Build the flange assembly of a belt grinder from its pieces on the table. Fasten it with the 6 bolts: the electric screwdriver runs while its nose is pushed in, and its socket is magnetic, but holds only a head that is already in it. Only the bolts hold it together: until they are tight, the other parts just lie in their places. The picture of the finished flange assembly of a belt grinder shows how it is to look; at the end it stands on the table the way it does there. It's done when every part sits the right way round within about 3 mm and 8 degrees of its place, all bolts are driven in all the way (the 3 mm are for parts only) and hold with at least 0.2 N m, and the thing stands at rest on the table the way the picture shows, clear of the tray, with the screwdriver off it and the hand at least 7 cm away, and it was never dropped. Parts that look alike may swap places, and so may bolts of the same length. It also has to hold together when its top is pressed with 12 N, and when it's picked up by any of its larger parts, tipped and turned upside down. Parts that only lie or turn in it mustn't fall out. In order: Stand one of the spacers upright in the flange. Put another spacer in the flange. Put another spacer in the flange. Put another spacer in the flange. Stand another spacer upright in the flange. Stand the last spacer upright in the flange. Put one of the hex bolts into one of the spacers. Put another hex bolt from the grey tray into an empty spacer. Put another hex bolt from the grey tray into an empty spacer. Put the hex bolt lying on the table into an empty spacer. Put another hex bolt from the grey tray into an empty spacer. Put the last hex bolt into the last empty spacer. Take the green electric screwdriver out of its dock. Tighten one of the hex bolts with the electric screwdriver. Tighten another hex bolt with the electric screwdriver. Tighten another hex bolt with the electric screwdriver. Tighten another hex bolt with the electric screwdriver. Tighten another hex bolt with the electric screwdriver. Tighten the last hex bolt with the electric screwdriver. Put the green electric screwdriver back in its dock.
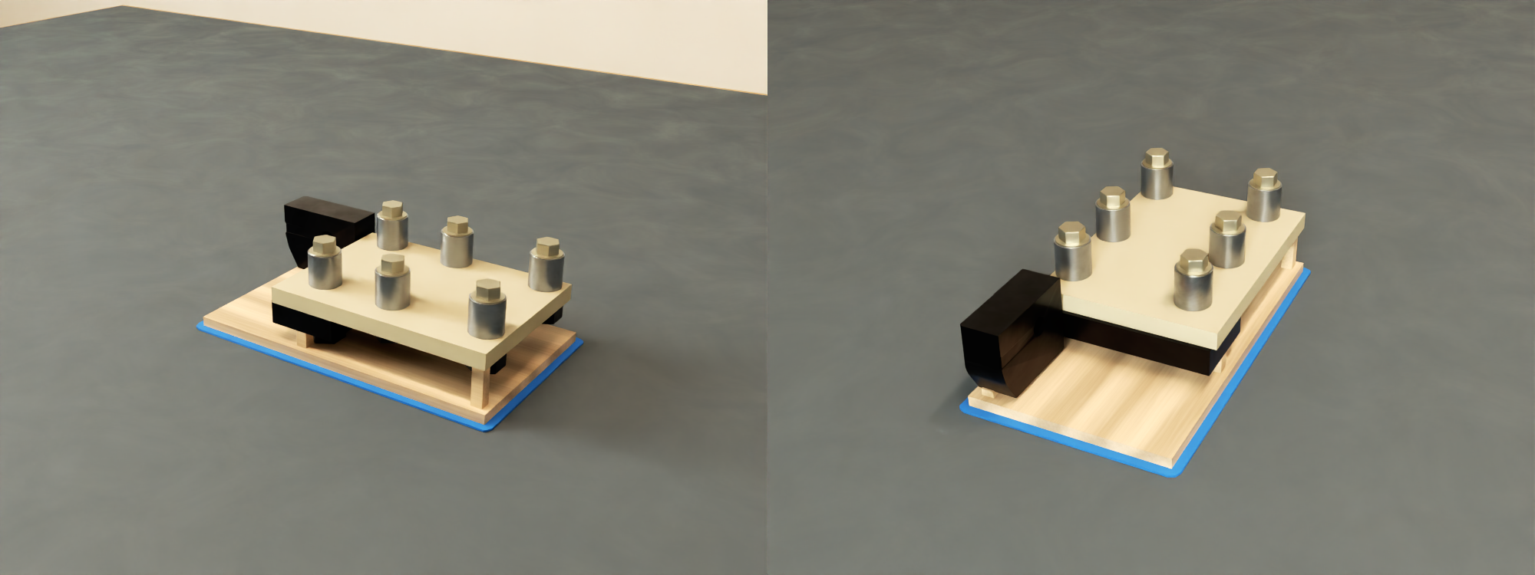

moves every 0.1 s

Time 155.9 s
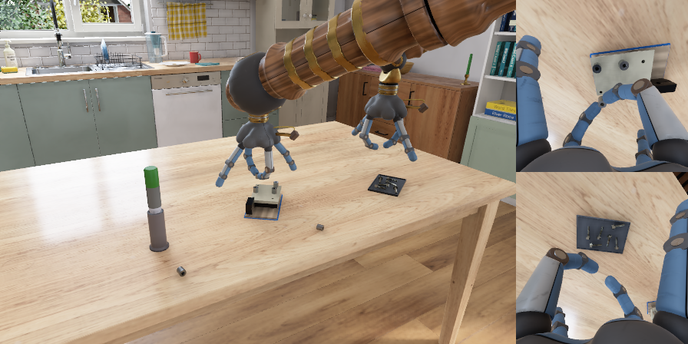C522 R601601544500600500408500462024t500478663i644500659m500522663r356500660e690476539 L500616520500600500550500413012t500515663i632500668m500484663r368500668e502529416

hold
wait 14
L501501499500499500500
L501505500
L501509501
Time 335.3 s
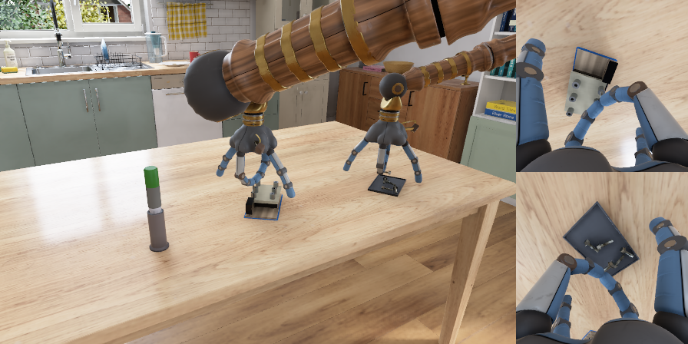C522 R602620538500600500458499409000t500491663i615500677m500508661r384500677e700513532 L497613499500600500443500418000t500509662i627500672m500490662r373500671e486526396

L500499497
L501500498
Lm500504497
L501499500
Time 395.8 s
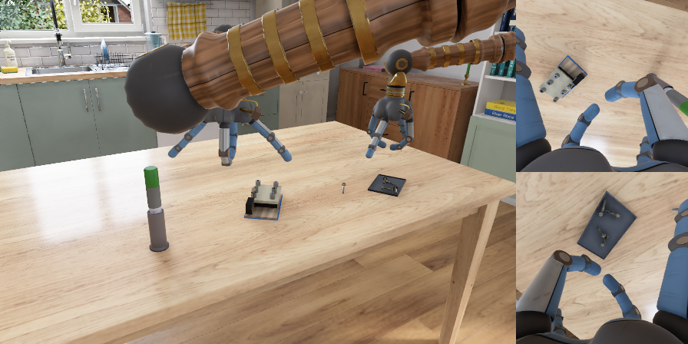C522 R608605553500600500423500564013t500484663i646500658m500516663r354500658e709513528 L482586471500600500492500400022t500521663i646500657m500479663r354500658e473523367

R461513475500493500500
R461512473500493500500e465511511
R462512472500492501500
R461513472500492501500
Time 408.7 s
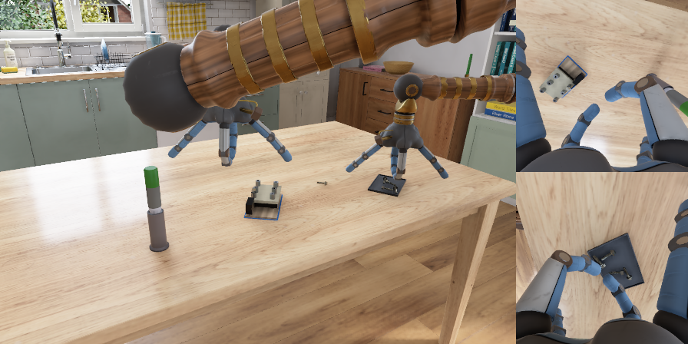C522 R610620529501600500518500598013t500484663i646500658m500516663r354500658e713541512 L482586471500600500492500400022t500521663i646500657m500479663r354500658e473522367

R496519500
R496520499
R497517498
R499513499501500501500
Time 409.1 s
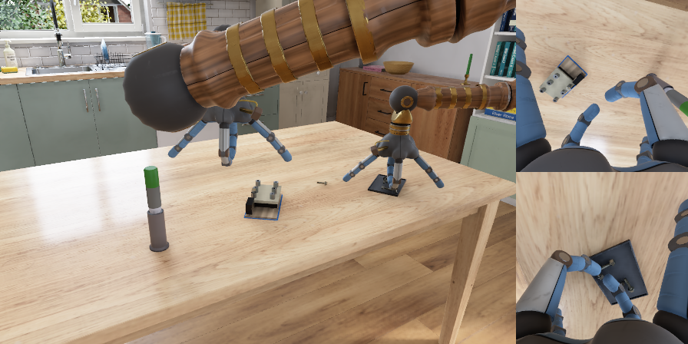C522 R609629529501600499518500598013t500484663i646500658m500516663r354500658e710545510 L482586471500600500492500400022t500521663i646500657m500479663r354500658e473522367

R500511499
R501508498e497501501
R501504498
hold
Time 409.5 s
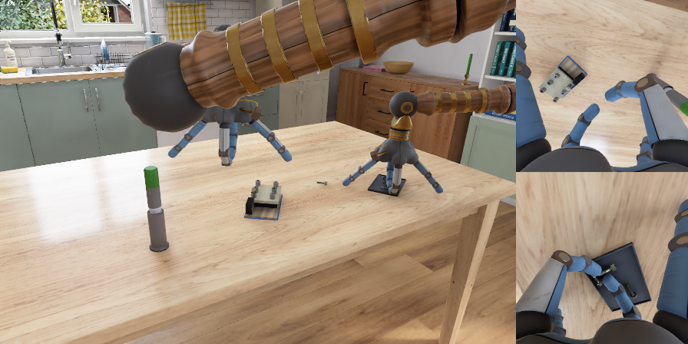C522 R609632529500600500518500598011t500485662i646500658m500516662r354500658e710546510 L482586471500600500492500400022t500521663i646500657m500479663r354500658e473522367

R500501499
Rt500503501m500496501
Rt500504501
Rt500504501m500496501
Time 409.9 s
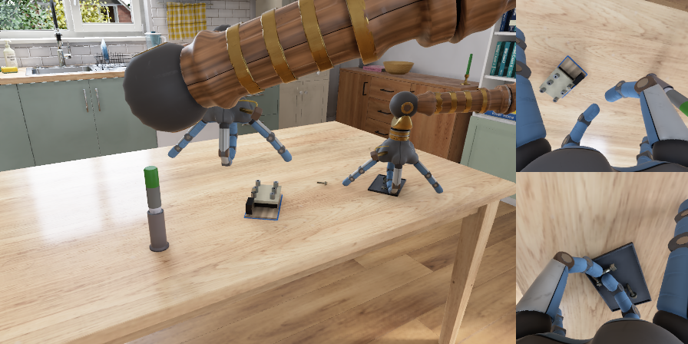C522 R609632529500600500518500598004t500488662i646500658m500512662r354500658e710546510 L482586471500600500492500400022t500521663i646500657m500479663r354500658e473522368

Rt500504501m500496501
Rt500504501m500496501
Rt500499500m500500499
Rt500501498i497500502m500497497r503500502
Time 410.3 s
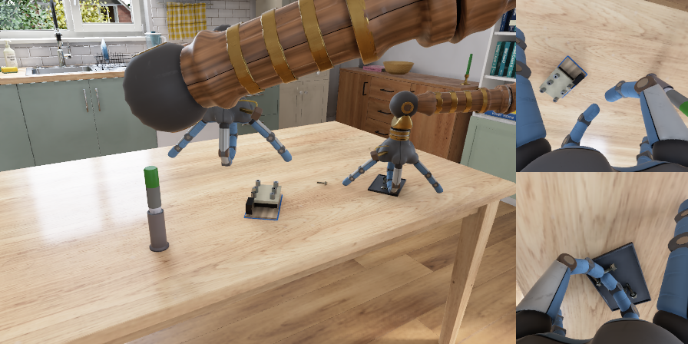C522 R609632529500600500518500598000t500491662i646500658m500510662r354500658e710546510 L482586471500600500492500400022t500521663i646500657m500479663r354500658e473522368

Ri494500505m500496496r507500506
Rt500502499i492500506r508500506
Ri492500506r507500505
Ri492500506m500497498r508500506
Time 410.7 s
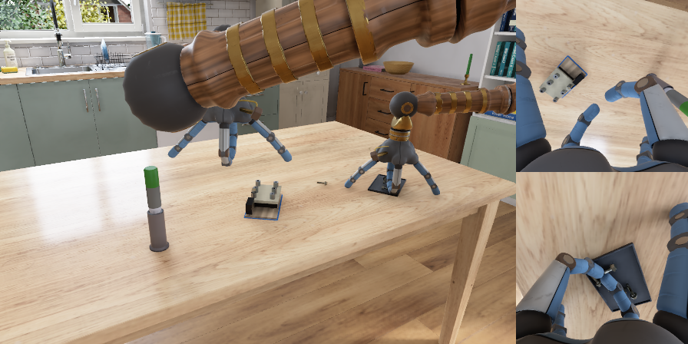C522 R609633529500600500518500598000t500491661i637500664m500510661r363500664e710546510 L482586471500600500492500400022t500521663i646500657m500479663r354500658e473522368

Ri493500505
Ri493500505r505500504
Ri492500505r507500505
Rr508500505
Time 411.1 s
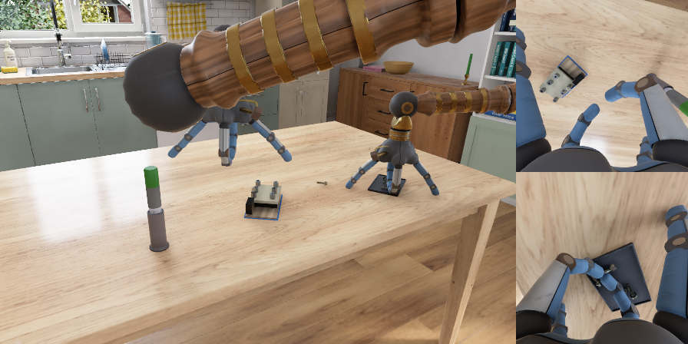C522 R609632529500600500518500598000t500491662i634500667m500510661r365500666e710546510 L482586471500600500492500400022t500521663i646500657m500479663r354500658e473522368

R500500499r508500505
R500500499m500497499
R500500499i494500504
R500499499t500503498i493500505m500496498r508500505
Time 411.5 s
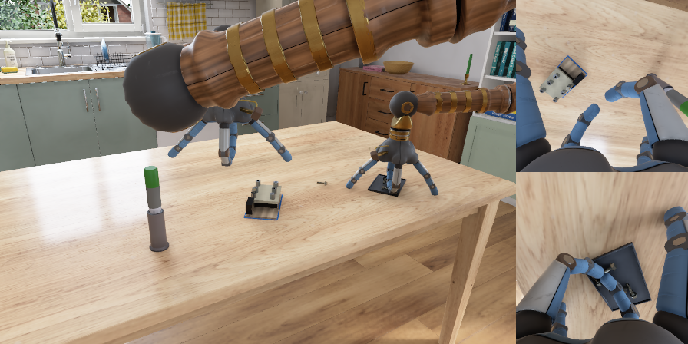C522 R609632529500600500518500598000t500491662i633500668m500510662r367500667e710546510 L482586471500600500492500400022t500521663i646500657m500479663r354500658e473522368

R500498499i492500505m500495497r508500505
R500496499t500504497i492500505r508500505
R500494499i492500505r508500505
R500492499i492500505r508500505
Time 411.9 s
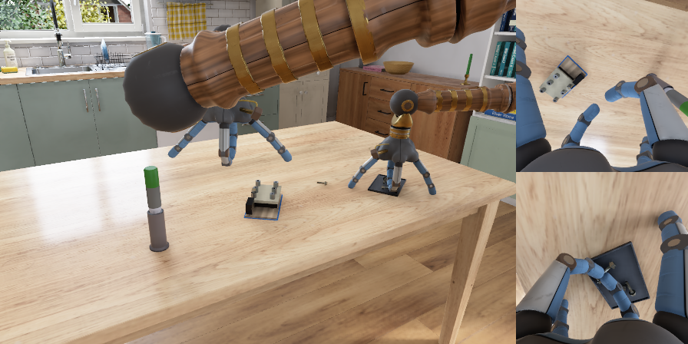C522 R609630529500600500518500598000t500491662i625500673m500509662r374500672e711545510 L482586471500600500492500400022t500521663i646500657m500479663r354500658e473522368

R500488499i492500504m500494496r509500505
R500484499r508500504
R500483498
R500484499i496500501r504500501
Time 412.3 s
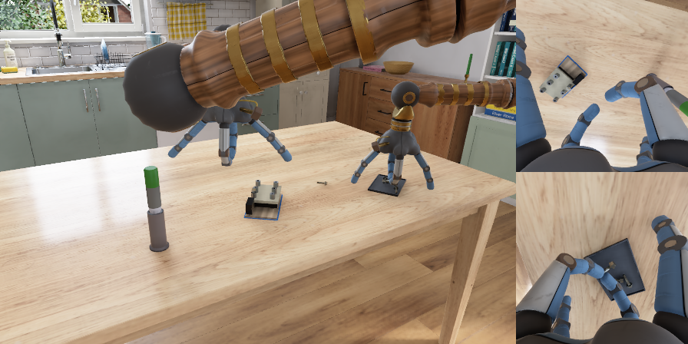C522 R609624529500600500518500598000t500491662i618500676m500509662r383500676e711544511 L482586471500600500492500400022t500521663i646500657m500479663r354500658e473522368

R500486499i497500501
R500489498
R500493498
R500496499
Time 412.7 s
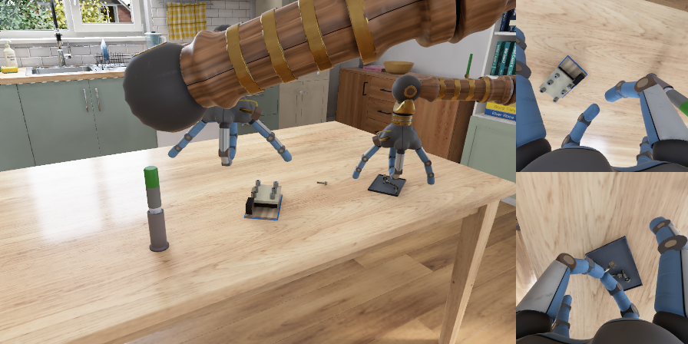C522 R609620529500600500518500598000t500491662i615500677m500509662r385500677e712542511 L482586471500600500492500400022t500521663i646500657m500479663r354500658e473522368

hold
hold
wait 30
Rt500503498
hold
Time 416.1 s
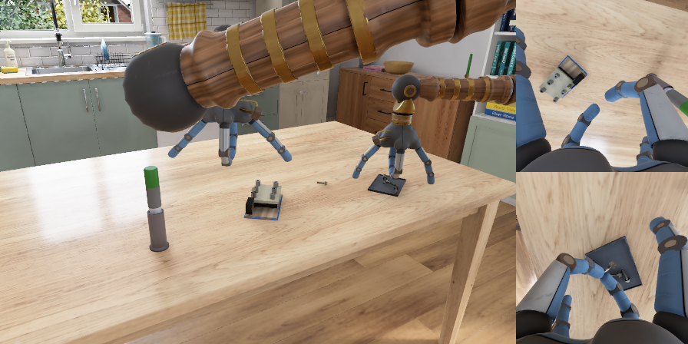C522 R609620529500600500518500598000t500491662i615500677m500509662r385500677e712542512 L482586471500600500492500400022t500521663i646500657m500479663r354500658e473522367

hold
hold
hold
Rt500504498
hold
hold
hold
Rm500493495
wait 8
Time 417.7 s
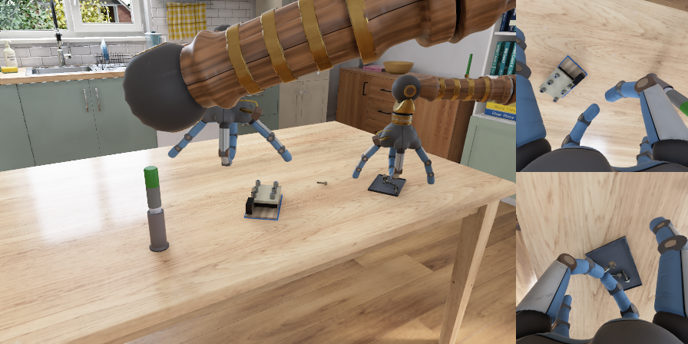C522 R609620529500600500518500598000t500491663i615500677m500509663r385500677e712542512 L482586471500600500492500400022t500521663i646500657m500479663r354500658e473522367

R498498499500499501500
R494495499501497503500
R488490500501493506500 L500500499
R481484501501490510500e502494502
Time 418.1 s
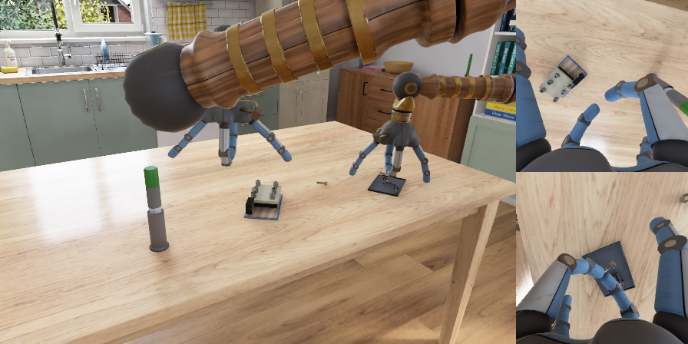C522 R604617529494600501511500599000t500491663i615500677m500509662r385500677e712542512 L482586471500600500492500400022t500521663i646500657m500479663r354500658e473522368

R476480501501487514500 L501499501
R472478502501485516500 L505496506
R469477503500483518500 L510494513
R467476503498482519500 L515492520
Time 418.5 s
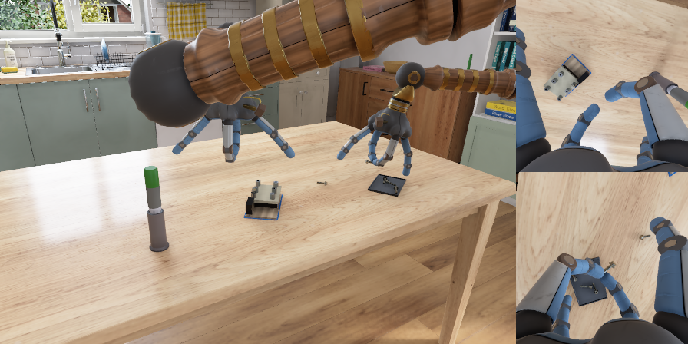C522 R591608530470595496487500599000t500491663i615500677m500509662r385500677e714541511 L485584476500600500492500400022t500521663i646500657m500479663r354500658e474522371

R466476503496483519500 L518489527
R466477503495483519500 L522487534e508489538
R466478503494484520500 L525485538501500501500
R466479504493485521500 L527485537
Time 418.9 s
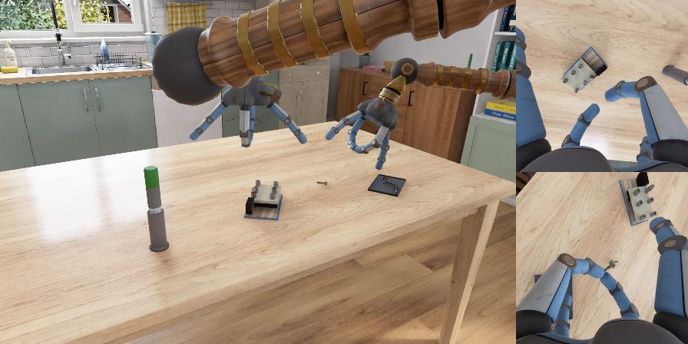C522 R575598531448583478462501593000t500491663i615500677m500509662r385500677e711543512 L495579492500600500492500400022t500521663i646500657m500479663r354500658e477518387

R466480506491486521500e477515501 L527485536
R465481507489487522500 L528487537
R465483509488488523500 L528487537e521487542
R465488509486490523500 L528486537
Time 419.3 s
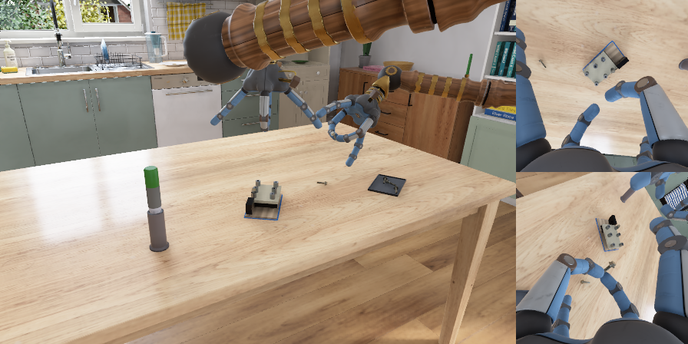C522 R559589534432557454445500583000t500491663i615500677m500509662r385500677e699550512 L507573508500600499492499400022t500521663i646500657m500479663r354500658e485513404

R465490510485491522500 L527485535
R465491509485492522500 L525490529
R466492509485493521500 L522493525e521490528
R470493506485493518500e443501511 L521496521
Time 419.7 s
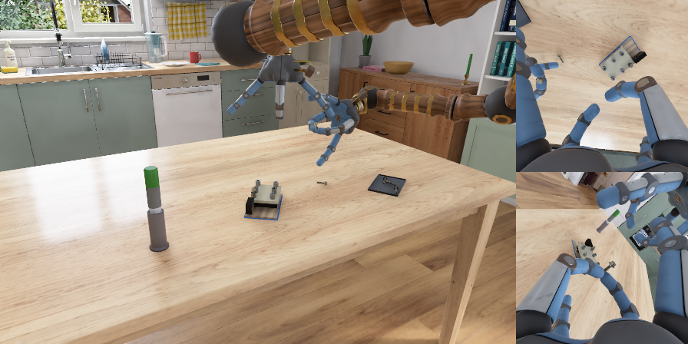C522 R544585539427522436434500575000t500491663i615500677m500509662r385500677e676558513 L517569522500600499492499400022t500521663i646500657m500479663r354500658e495508419

R472493504486494515500 L521497518
R473494499489496512500e451494508 L521498518
R474496489493497508500 L522497519
R479497486497499504500 L520498516
